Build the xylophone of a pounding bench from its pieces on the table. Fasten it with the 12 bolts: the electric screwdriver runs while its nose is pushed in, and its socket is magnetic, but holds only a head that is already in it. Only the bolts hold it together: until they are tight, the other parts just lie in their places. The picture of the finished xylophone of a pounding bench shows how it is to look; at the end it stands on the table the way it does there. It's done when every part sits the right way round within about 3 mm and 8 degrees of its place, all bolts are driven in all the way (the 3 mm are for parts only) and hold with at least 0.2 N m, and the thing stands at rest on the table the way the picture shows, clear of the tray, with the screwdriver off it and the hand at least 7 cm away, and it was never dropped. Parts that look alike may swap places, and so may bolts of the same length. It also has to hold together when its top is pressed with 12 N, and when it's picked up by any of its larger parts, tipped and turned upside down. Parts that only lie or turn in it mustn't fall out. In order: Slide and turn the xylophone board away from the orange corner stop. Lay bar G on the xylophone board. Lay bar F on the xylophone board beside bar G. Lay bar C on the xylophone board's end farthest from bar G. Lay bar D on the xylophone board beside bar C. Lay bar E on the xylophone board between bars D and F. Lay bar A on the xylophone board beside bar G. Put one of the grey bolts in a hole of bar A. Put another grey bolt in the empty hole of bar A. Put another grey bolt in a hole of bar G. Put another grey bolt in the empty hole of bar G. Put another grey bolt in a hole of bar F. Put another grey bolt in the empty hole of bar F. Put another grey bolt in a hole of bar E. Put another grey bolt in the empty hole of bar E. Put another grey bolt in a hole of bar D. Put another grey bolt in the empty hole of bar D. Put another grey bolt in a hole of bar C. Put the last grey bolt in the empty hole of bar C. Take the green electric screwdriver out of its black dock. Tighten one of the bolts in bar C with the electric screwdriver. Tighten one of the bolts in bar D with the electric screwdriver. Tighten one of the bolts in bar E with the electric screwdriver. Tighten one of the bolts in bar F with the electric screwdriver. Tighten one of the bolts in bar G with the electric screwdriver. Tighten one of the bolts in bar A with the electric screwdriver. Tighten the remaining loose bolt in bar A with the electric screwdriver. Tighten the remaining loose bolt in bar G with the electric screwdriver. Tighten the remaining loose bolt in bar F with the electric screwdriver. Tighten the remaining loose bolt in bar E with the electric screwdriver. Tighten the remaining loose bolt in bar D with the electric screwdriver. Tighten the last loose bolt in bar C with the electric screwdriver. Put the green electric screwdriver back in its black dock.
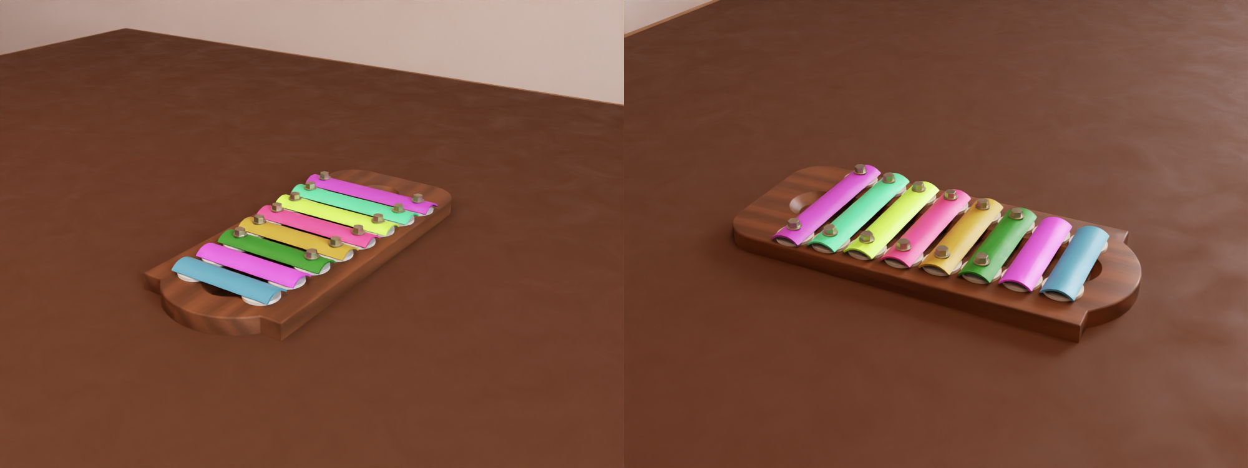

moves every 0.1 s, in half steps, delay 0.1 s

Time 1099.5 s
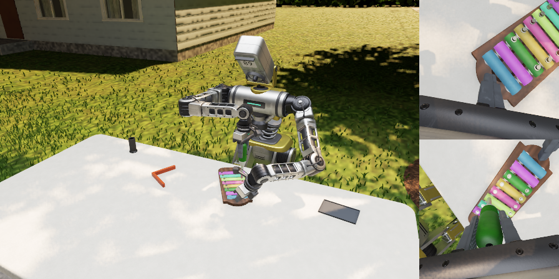C526 R536676566500600499438499422036e472626598 L526708523463585538573501569000e608673537

R500476500
R500466500
R500462500
R500468500
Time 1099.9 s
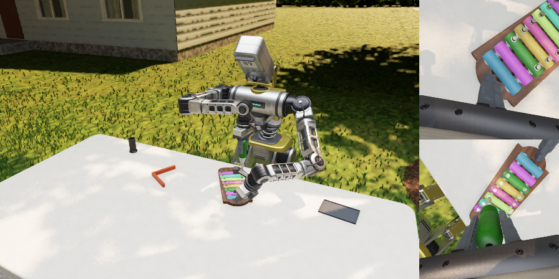C526 R536670566500600500438500422036e472623598 L526708523463585538573501569000e608673537

R502476499
R502486499
hold
hold
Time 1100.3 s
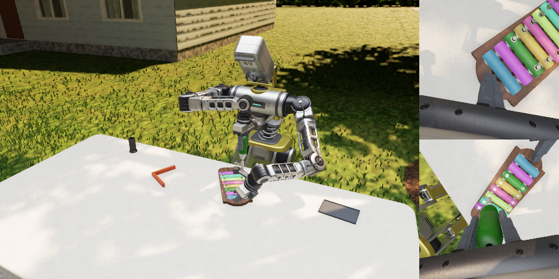C526 R536667566500600499438499421036e472621598 L526708523463585538573501569000e608673537

hold
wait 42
R498500501500504500500
R500502504500510500500
R500504512502528499500
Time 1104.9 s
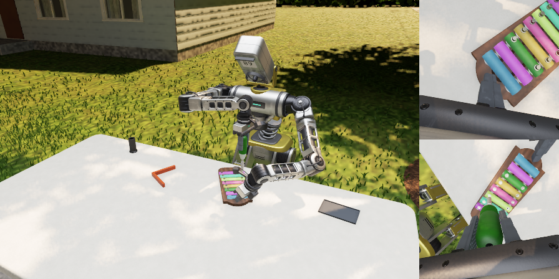C526 R536667567500600499436499423036e472622598 L526708523463585538573501569000e608673537

R500506519502546499500
R501508523500556500500
R501508523500556500500
R501506516502542499500
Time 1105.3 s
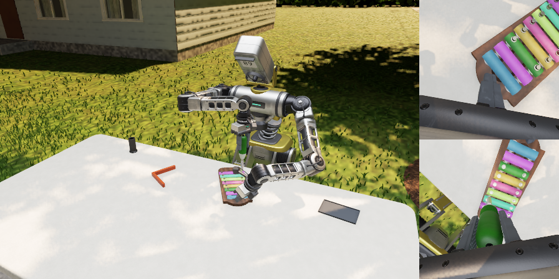C526 R536669571500600500414500450036e470621600 L526708523463585538573501569000e608673537

R501502509503524501500
R500500504501510502500
hold
hold
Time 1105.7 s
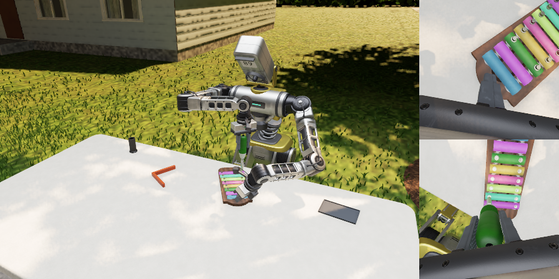C526 R536670573500600500407500464036e470621600 L526708523463585538573501569000e608673537

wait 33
R501500497
R501506497
R501512497
R500512500
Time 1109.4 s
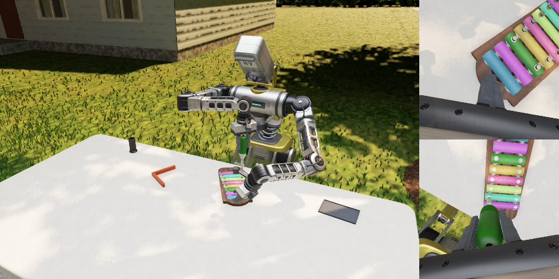C526 R536671573500600500407500464036e470622600 L526708523463585538573501569000e608673537

R500508500
R500504500
R500504500
hold
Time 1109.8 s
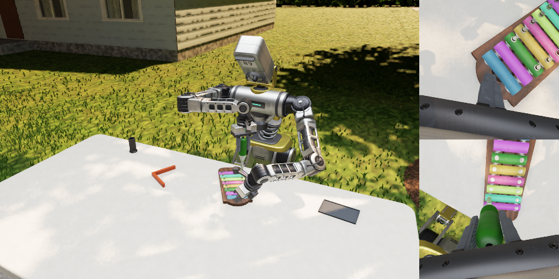C526 R537673573500600500407500464036e470623600 L526708523463585538573501569000e608673537

R497502499
R497502499
R500502500
R500502500
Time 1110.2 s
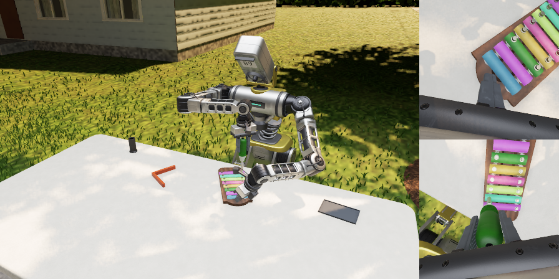C526 R536674573500600500407500464036e470623600 L526708523463585538573501569000e608673537

hold
hold
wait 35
R498500501
hold
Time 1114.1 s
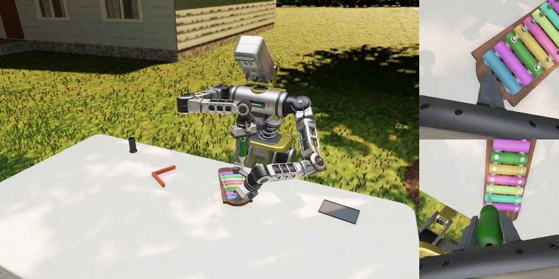C526 R536674573500600500407500464036e470624600 L526708523463585538573501569000e608673537

R500500500e498494501
R500500500
R502502499
R500504500
